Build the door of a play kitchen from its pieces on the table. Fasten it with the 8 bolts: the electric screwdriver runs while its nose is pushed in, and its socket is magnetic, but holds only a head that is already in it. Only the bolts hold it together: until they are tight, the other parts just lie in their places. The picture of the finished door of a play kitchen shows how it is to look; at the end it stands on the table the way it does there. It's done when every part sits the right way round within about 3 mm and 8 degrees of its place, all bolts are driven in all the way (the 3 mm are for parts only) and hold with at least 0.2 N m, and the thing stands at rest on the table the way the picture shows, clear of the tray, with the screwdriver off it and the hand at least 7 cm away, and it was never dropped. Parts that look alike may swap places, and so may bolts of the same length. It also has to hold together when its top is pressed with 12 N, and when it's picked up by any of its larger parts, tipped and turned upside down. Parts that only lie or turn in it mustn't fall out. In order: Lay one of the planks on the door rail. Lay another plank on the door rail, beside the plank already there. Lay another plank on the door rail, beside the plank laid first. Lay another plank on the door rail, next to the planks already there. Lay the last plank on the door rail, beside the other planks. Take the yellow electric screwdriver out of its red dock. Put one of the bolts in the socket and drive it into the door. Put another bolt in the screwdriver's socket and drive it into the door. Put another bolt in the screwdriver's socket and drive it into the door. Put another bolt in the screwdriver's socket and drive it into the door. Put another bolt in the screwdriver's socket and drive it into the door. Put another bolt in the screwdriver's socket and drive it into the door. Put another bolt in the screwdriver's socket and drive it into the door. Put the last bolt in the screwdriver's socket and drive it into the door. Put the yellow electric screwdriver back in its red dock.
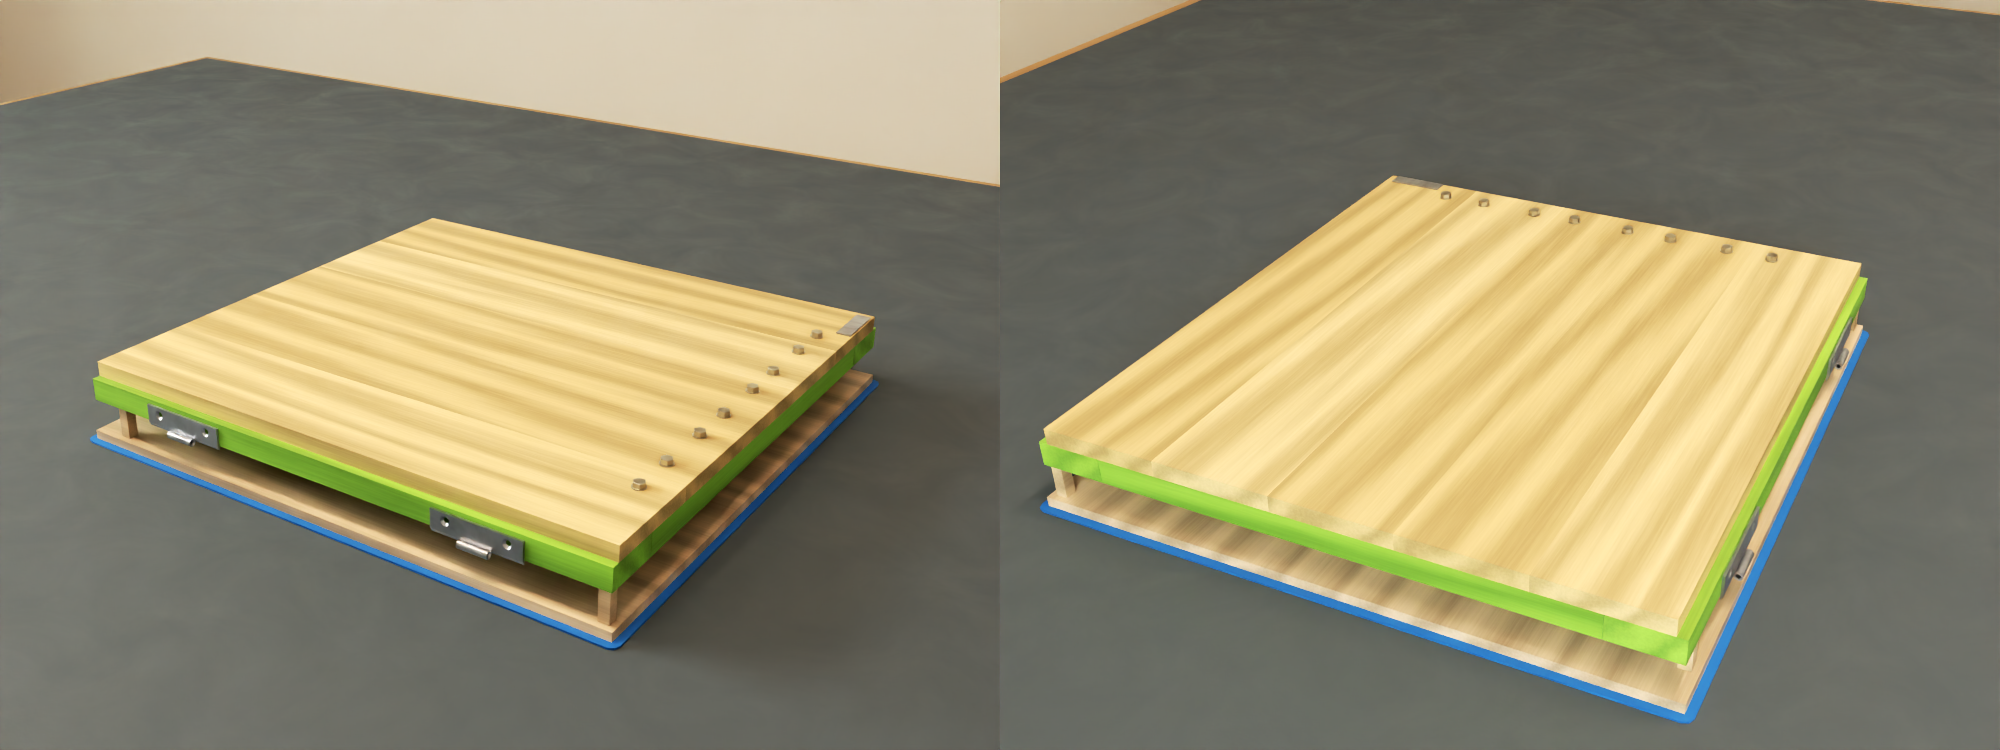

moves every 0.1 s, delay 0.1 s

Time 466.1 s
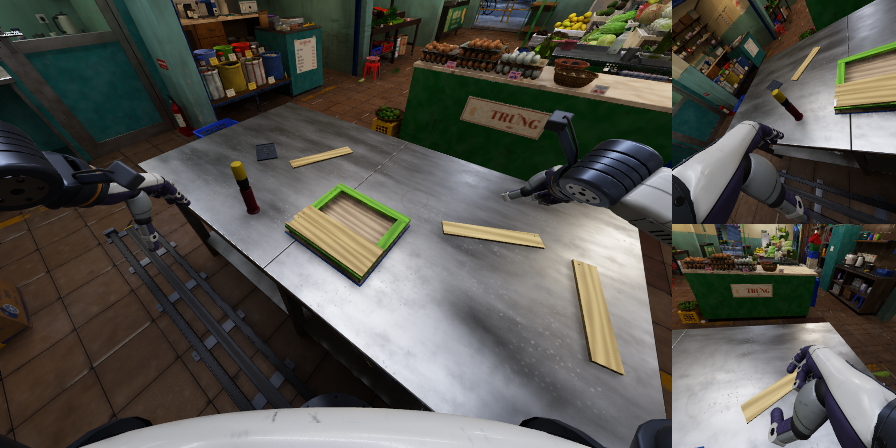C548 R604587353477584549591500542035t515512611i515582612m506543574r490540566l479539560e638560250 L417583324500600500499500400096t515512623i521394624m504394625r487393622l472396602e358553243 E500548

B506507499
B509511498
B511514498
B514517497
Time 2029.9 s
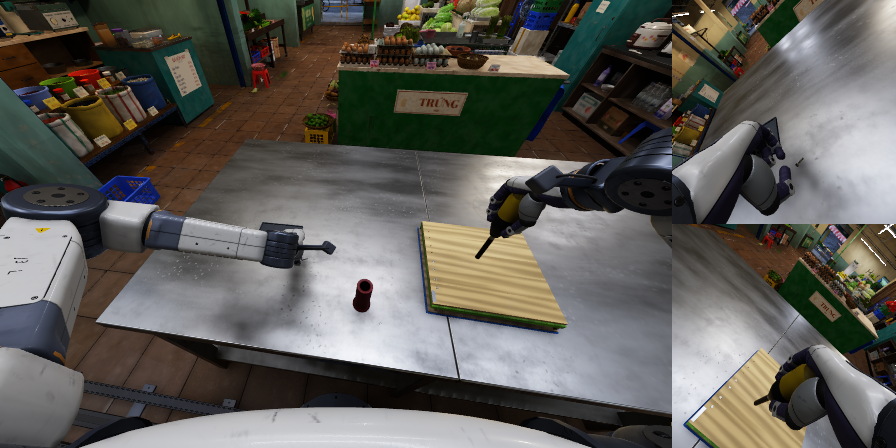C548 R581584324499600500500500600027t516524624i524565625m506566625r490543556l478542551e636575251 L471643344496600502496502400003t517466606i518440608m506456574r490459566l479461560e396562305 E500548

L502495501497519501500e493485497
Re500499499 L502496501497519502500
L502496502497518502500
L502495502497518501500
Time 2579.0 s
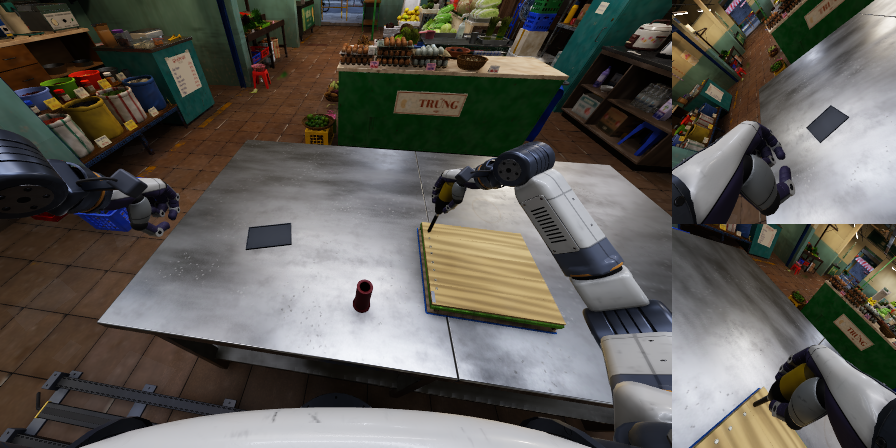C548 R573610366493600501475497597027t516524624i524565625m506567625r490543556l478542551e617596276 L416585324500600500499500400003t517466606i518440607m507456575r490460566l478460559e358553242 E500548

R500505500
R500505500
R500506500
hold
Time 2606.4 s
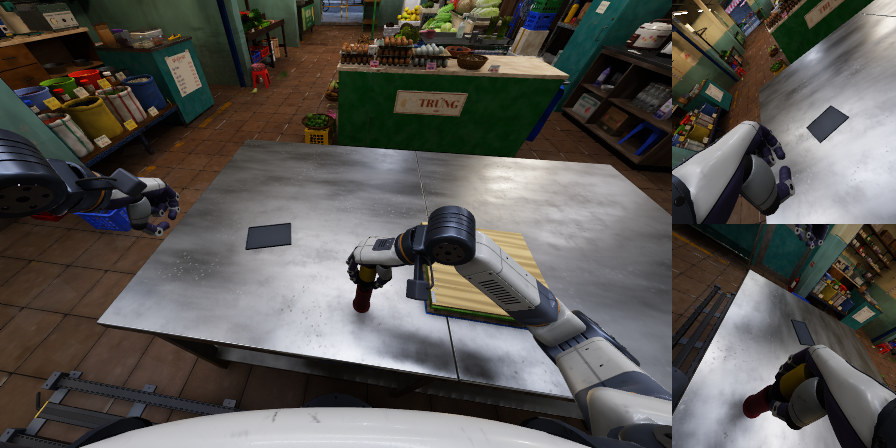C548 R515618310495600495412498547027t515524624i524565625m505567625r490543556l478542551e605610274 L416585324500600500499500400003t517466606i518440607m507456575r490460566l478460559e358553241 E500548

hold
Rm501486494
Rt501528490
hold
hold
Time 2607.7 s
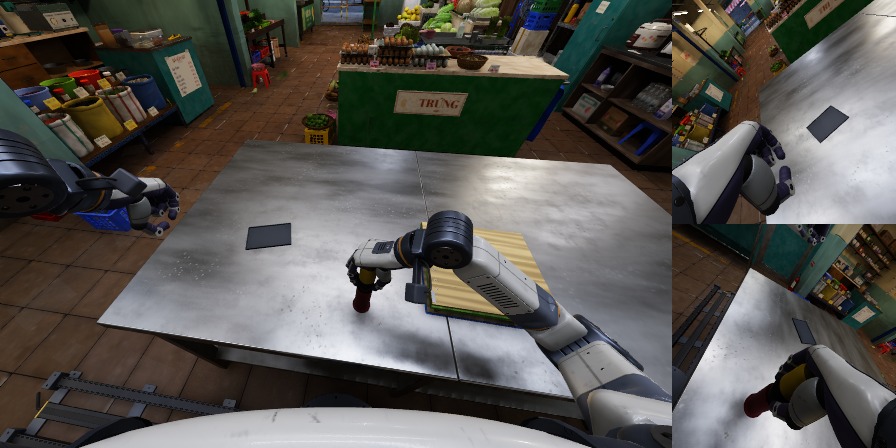C548 R516620311495600495412498547027t515524624i524565625m507567625r490543556l478542551e605610273 L416585324500600500499500400003t517466606i518440607m507456575r490460566l478460559e358553241 E500548

R500499500
hold
hold
hold
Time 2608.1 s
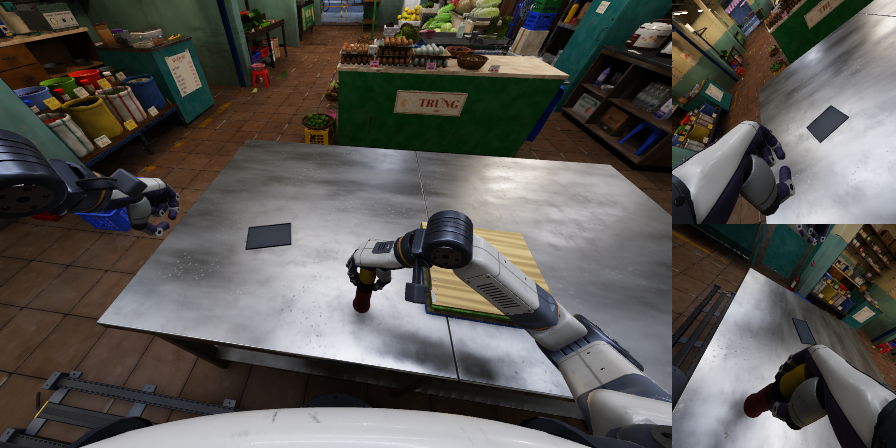C548 R516620311495600495412498547027t515524624i524565625m507567625r490543556l478542551e605610273 L416585324500600500499500400003t517466606i518440607m507456575r490460566l478460559e358553241 E500548

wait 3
Rt504529491
hold
R500500500t503526492i497489496m499487495
Rt501512497i499495498m499494498
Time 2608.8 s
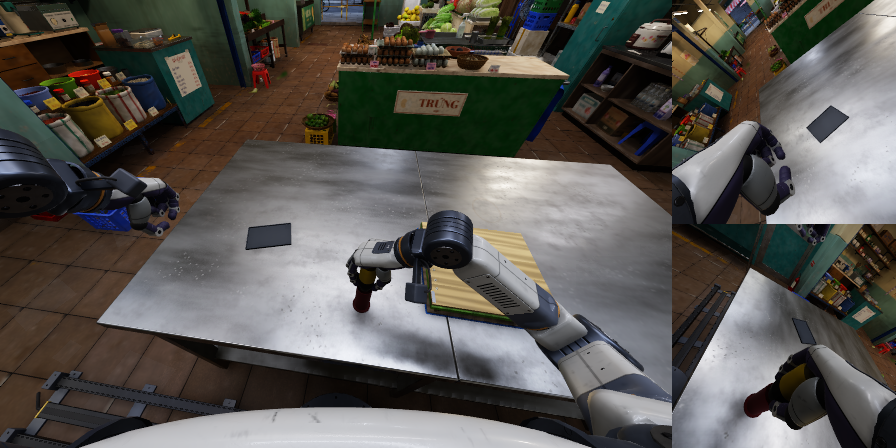C548 R516620311495600495412498547027t515524624i524565625m507567625r490543556l478542551e606610273 L416585324500600500499500400003t517466606i518440607m507456575r490460566l478460559e358553241 E500548

Rt499500500i500501500m500501500
Rt500497500i501502500m501503500
Rt500496500i500504500m501504500
Rt500489500i500515500m500512500r500499502l500499502
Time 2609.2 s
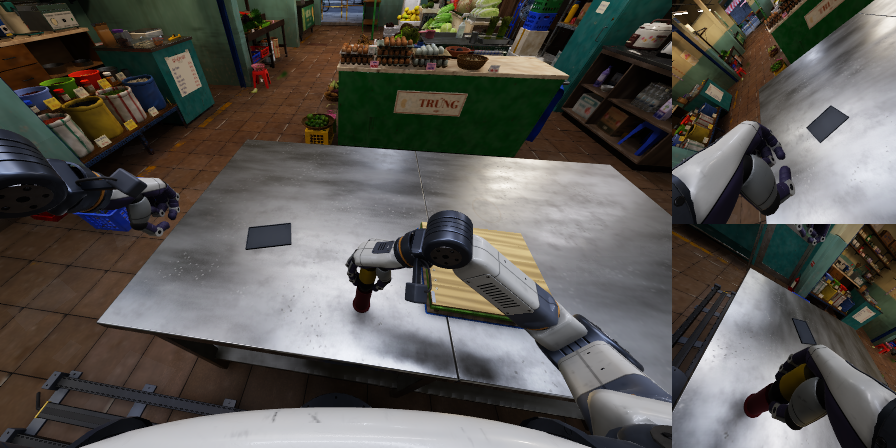C548 R516620311495600495412498547032t515521624i525567625m507569625r490543556l478542551e606610273 L416585324500600500499500400003t517466606i518440607m507456575r490460566l478460559e358553241 E500548

Rt500480500i499523500m500520500r500498506l501497503
Rt500485500i499518500m499517500r500499504l501498505
Rt500493500m499509500r500498506l500499503
Rr500499505l500500502
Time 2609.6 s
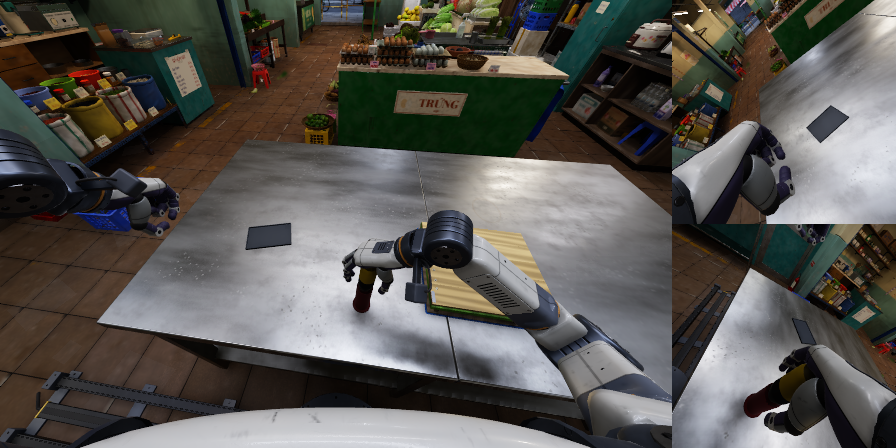C548 R516620311495600495412498547070t515504625i524589626m507589626r490542561l479539555e606610273 L416585324500600500499500400003t517466606i518440607m507456575r490460566l478460559e358553241 E500548

Rr500498504l500500502
Rr500500503
Rr500500503l500500502
R500500500
R500499500l500500502
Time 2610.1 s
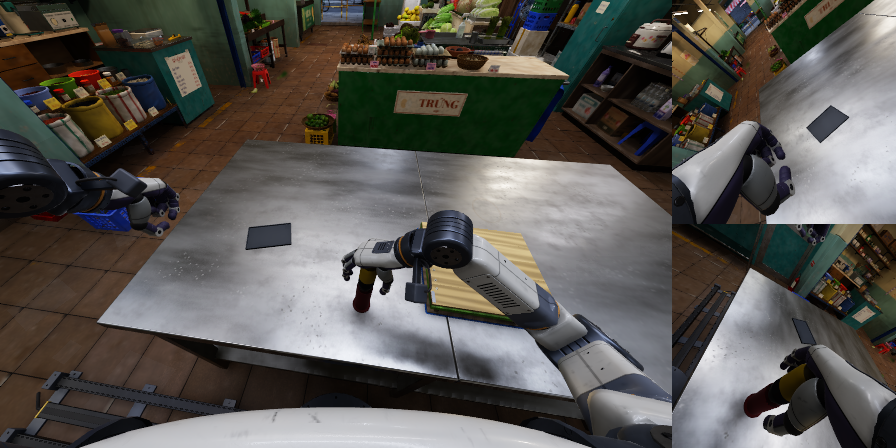C548 R516620311495600495412498547070t515504625i524589626m506589626r490540567l478539558e606610273 L416585324500600500499500400003t517466606i518440607m507456575r490460566l478460559e358553241 E500548

R500495500r500500499
R500489500
R500480500
R501471500
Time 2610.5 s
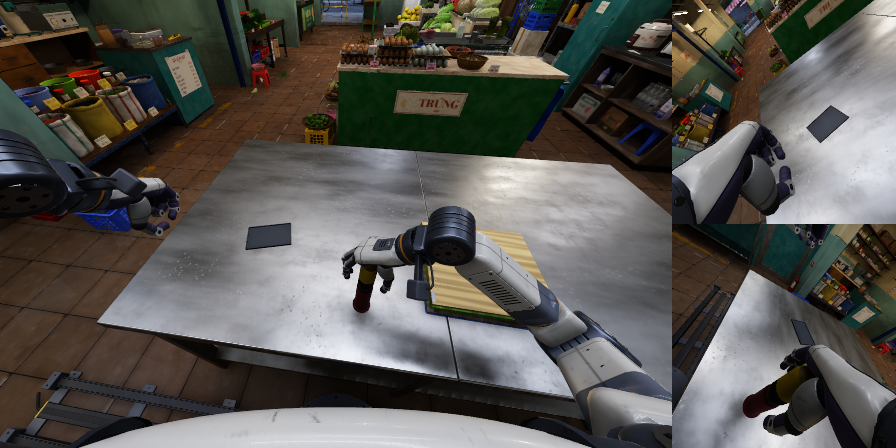C548 R516615311495600495412498547070t515504625i524589626m506589626r490540566l478539560e605609276 L416585324500600500499500400003t517466606i518440607m507456575r490460566l478460559e358553241 E500548

R500464500
R499459500
R499459500
R500461500
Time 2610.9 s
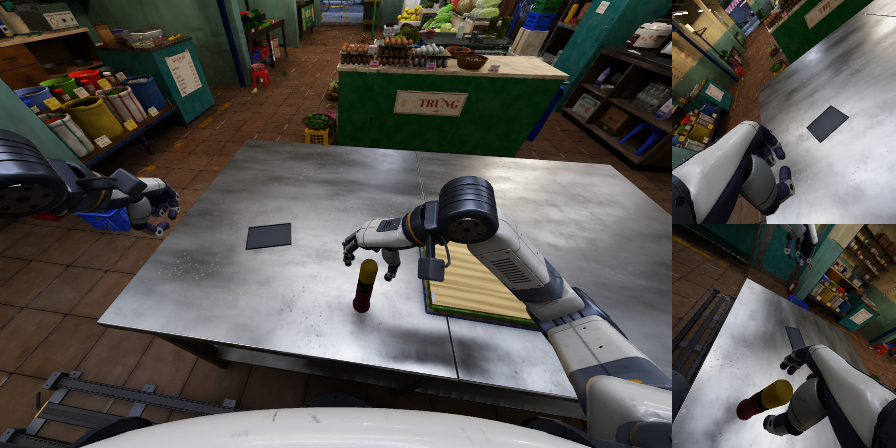C548 R516599311495600495412498547070t515504625i524589626m506589626r490540566l478539560e602602287 L416585324500600500499500400003t517466606i518440607m507456575r490460566l478460559e358553241 E500548

R500474500
R500489500
R500498500500500500500
hold
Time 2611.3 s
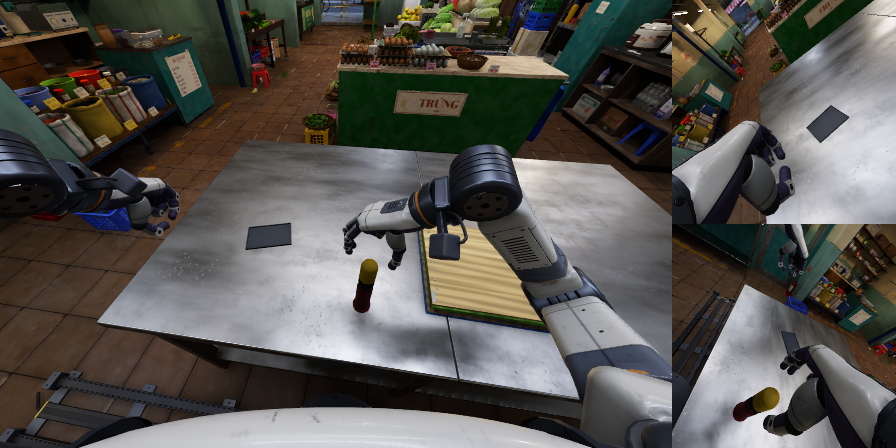C548 R516592311495600495412498547070t515504625i524589626m506589626r490540566l478539560e600598291 L416585324500600500499500400003t517466606i518440607m507456575r490460566l478460559e358553241 E500548

hold
hold
hold
hold
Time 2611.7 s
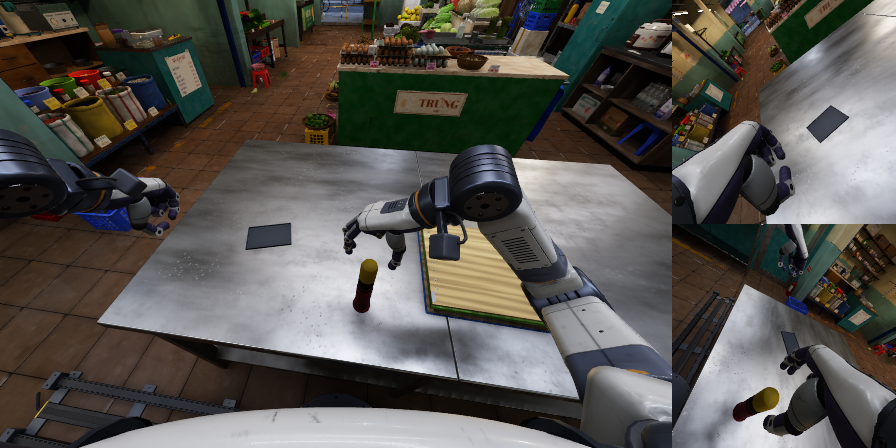C548 R516592311495600495412498547070t515504625i524589626m506589626r490540566l478539560e600598291 L416585324500600500499500400003t517466606i518440607m507456575r490460566l478460559e358553241 E500548

hold
hold
hold
hold
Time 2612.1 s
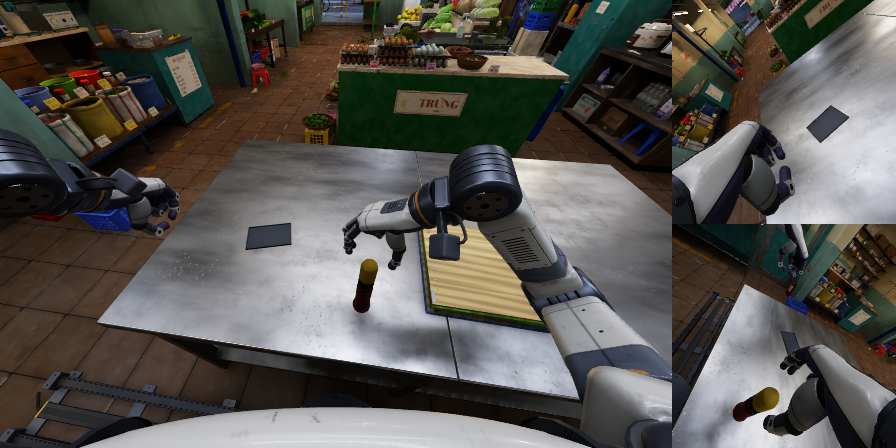C548 R516592311495600495412498547070t515504625i524589626m506589626r490540566l478539560e600598291 L416585324500600500499500400003t517466606i518440607m507456575r490460566l478460559e358553241 E500548

done
